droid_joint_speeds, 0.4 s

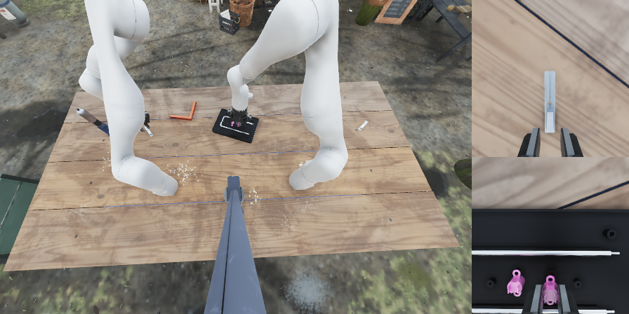R joints 49 37 12 108 -12 36 -50, 395 -44 56, 1 0 -100, -36 -93 -1, 14. L joints 19 43 65 125 125 -50 -135, 376 471 69, 0 -1 -100, 59 -81 0, 21. Camera -104 -3 800, 36 -2 -93, -5 -100 0

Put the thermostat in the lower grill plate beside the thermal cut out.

[0.00, 0.00, 0.00, 0.00, 0.00, 0.00, 0.00, 1.00, -0.05, 0.04, -0.05, 0.01, -0.07, 0.03, 0.05, 0.76]
